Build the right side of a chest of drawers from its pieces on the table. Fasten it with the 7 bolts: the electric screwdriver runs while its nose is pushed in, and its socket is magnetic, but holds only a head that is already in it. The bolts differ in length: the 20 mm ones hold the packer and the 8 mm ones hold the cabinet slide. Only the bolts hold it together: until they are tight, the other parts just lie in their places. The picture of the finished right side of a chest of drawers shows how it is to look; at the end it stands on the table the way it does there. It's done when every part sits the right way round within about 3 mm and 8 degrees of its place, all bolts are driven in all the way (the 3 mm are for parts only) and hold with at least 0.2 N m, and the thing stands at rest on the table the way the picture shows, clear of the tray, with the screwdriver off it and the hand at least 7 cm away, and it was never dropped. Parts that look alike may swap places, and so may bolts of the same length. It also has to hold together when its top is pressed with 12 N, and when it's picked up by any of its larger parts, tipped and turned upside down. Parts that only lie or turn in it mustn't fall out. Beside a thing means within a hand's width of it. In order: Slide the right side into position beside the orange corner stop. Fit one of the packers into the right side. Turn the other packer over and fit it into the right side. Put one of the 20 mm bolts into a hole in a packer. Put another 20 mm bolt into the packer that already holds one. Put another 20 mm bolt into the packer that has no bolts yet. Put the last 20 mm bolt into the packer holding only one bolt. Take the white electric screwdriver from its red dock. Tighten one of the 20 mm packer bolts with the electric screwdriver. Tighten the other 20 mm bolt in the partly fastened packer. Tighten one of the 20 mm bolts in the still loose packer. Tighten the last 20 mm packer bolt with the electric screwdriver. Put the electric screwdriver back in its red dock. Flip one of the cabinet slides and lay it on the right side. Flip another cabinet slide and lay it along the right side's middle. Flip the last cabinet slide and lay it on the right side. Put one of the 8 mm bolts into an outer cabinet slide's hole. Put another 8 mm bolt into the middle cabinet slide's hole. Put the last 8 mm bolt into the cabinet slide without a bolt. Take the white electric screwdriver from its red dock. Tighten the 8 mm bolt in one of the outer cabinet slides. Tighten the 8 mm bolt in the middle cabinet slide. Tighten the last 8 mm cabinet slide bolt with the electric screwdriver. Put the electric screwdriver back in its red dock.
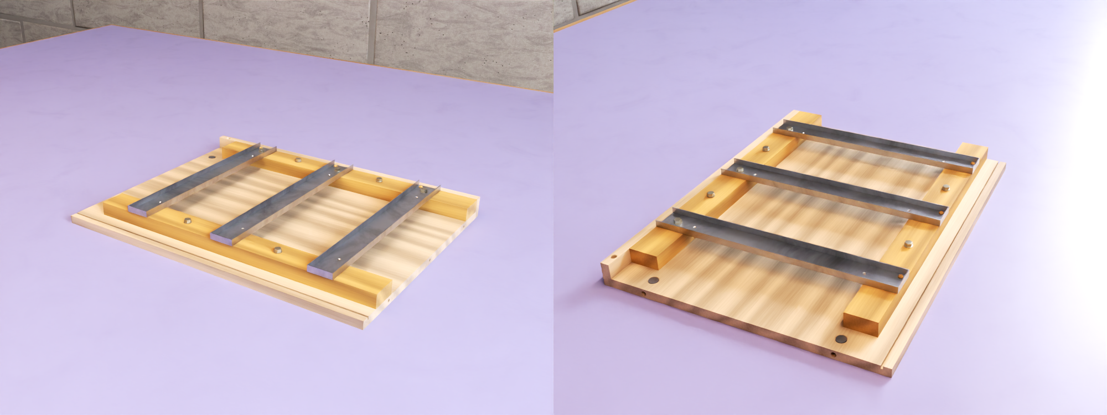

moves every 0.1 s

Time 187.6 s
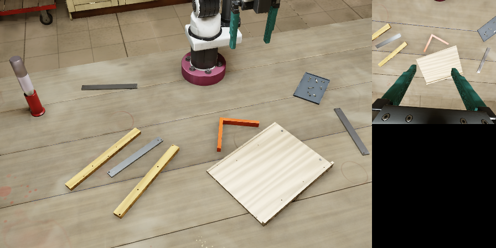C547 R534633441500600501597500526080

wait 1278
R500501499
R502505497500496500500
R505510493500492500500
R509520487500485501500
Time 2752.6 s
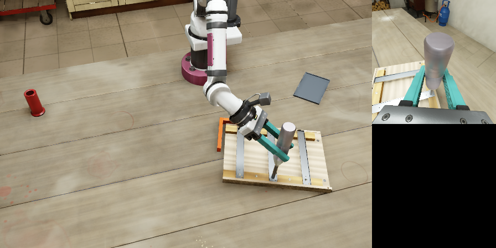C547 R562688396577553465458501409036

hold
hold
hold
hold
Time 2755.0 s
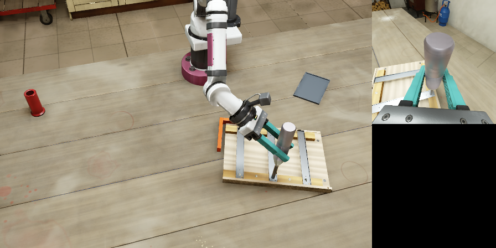C547 R562688396577553465458501409036

hold
hold
hold
hold
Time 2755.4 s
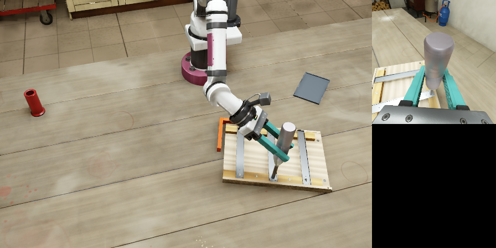C547 R562688396577553465458501409036

hold
hold
hold
hold
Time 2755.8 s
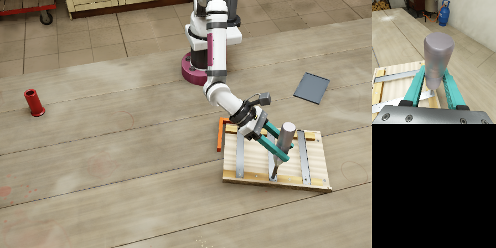C547 R562688396577553465458501409036

hold
hold
hold
hold
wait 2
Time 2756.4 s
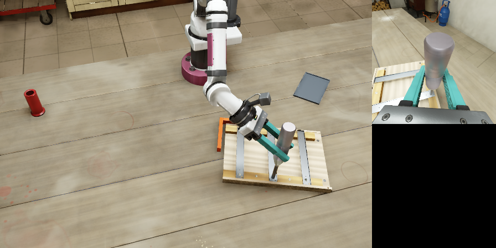C547 R562688396577553465458501409036

hold
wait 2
R500500500
R500498500
R500498500
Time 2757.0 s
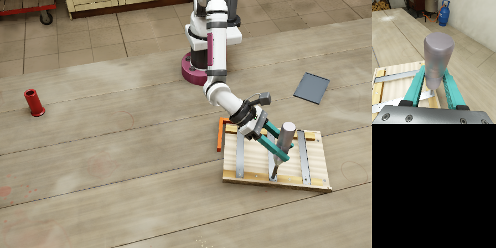C547 R562688396577553465458501409036

hold
hold
hold
hold
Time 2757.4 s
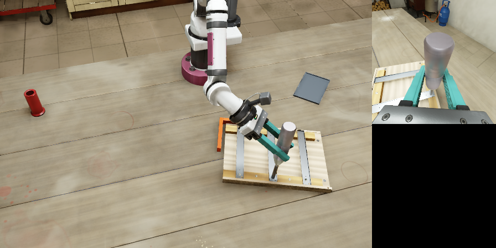C547 R562688396577553465458501409036

hold
hold
hold
hold
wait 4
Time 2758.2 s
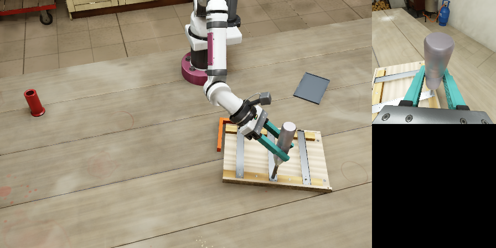C547 R562688396577553465458501409036

hold
hold
hold
hold
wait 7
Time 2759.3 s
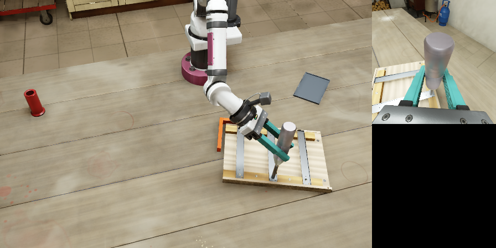C547 R562688396577553465458501409036

hold
hold
hold
R498499501499500499500
R497498501499500497500
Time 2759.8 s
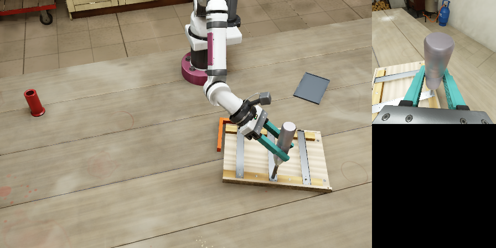C547 R562688396577553464458500409036

R494498502498500495500
R492498503497500493500
R490498505496500491500
R489498505496500491500
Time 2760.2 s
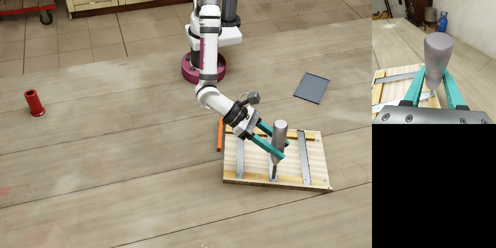C547 R559687397582542462458500409036

R489499506496500491500
R489499506496499492500
R489500506497499492500
R489500505497500492500
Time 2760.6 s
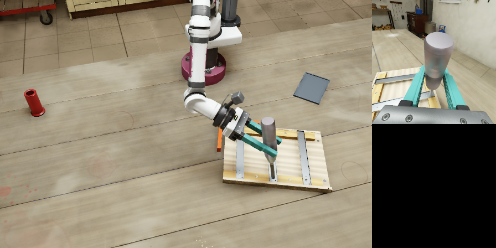C547 R555687400587529460458500409036

R490501505497500491500
R491501504497499492500
R492501504498499494500
R494501503499500495500
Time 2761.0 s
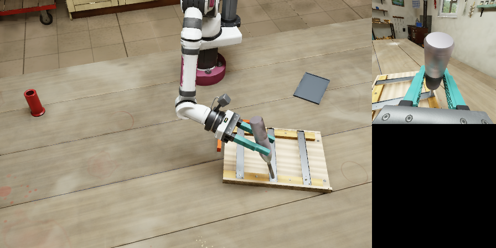C547 R551687401590516458458500409036

R496500502499500496500
R498500502
R499498501499499499500
R499496501
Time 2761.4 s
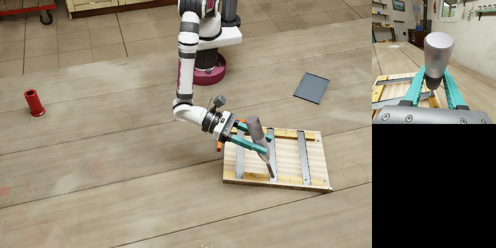C547 R549687402590512458458500409036

R499496500500500499500
R499497500
hold
hold
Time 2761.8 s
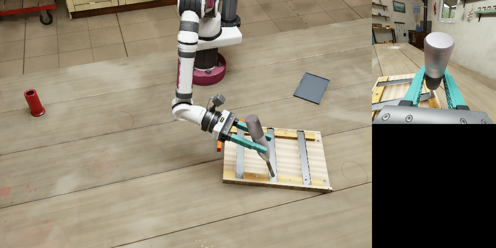C547 R549686402590511458458501409036

R500499500
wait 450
R500498500
R500497500
R500494500
R500492500
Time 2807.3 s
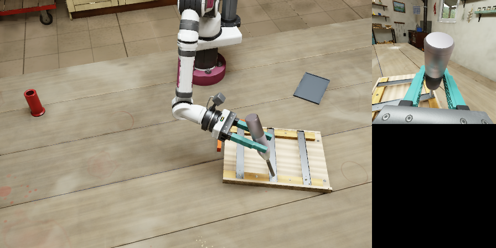C547 R549685402590511458458501409036

R503491501499498501500
R508490502497496502500
R519493505493492506500
R531497509489487509500
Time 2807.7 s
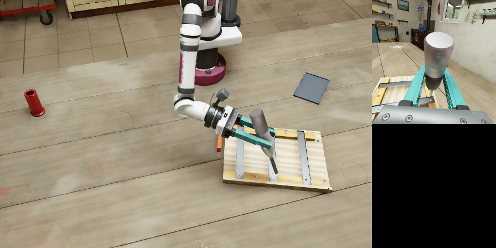C547 R553682403592513463464495407036

R543501514485481513500
R551505518481477515500
R549507518481477515500
R541508516483480513500
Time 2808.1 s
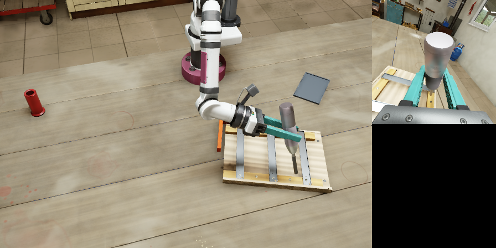C547 R572684410596526486495468406036

R528506511487486509500
R516505507492492505500
R507503503496496502500
hold
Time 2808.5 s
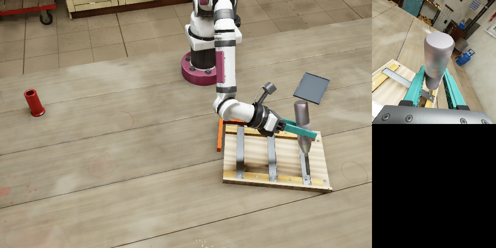C547 R581686413594534496512456411036

hold
hold
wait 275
R499501500500500501500
R499503499
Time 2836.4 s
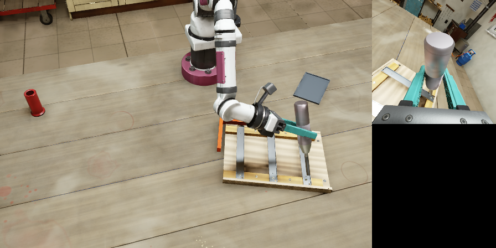C547 R581687413594534496513456411036

R499505498499501502500
R499505498499501502500
R498504498499501502500
hold
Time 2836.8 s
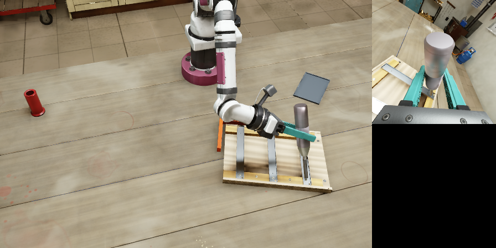C547 R580689412593536495513455412036

hold
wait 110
R500500499
R501501499
R501501499
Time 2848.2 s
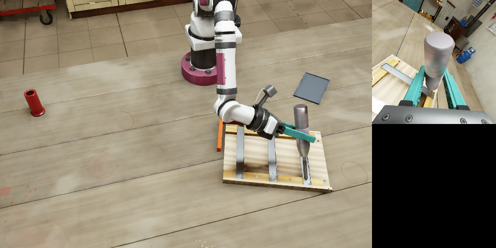C547 R580689412593537495513455412036

hold
hold
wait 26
R500500500
R500501499
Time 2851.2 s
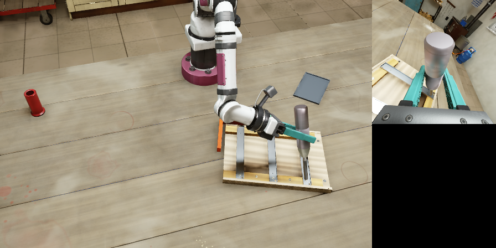C547 R580689412593537495513455412036

hold
hold
hold
hold
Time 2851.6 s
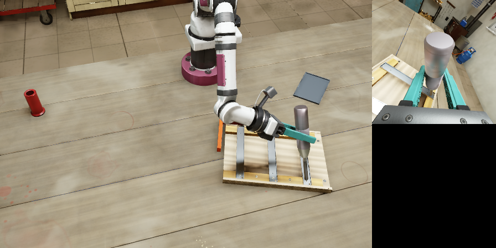C547 R580690412593536495513455412036

hold
hold
hold
hold
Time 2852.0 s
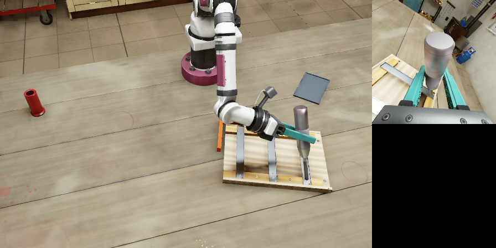C547 R580690412593536495513455412036

hold
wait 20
R499500500
R499501499500499500500
R499501499
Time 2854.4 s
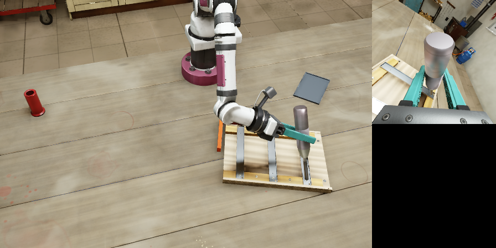C547 R580690412593536495513455412036

hold
hold
hold
hold
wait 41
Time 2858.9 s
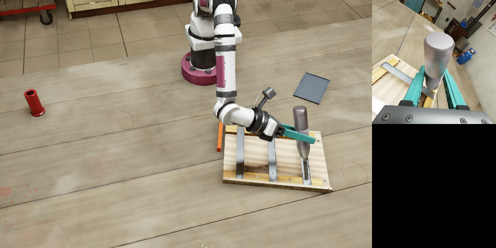C547 R580690411593536496514454412036

hold
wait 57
R501499499501500501500
R502498497503500502500
R503497494505500503500
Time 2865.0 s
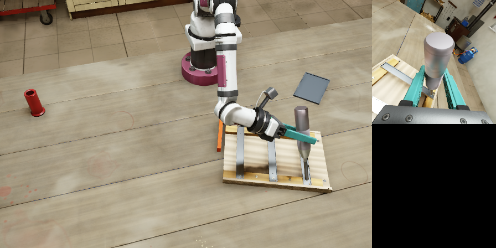C547 R581689411593538497515457411036

R504496491508501503500
R505495489510501504500
R505495487511501505500
R505495486511501505500
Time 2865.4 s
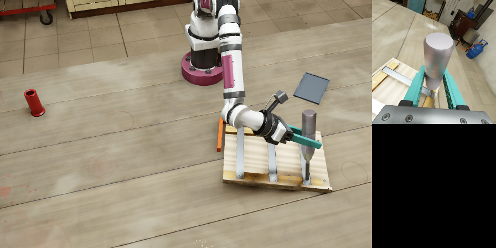C547 R583688406590544503517472405036

R506496486511501505500
R506496486511501505500
R506497486511500505500
R506497487510500503500
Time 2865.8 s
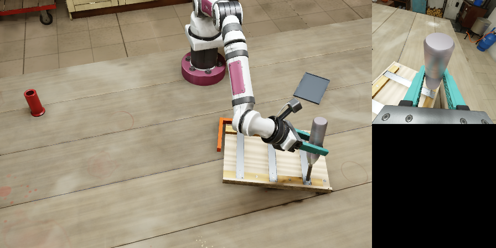C547 R585687400586549511519490402036

R506498488509501503500
R504499490507501503500
R503499493505501502500
R501499496
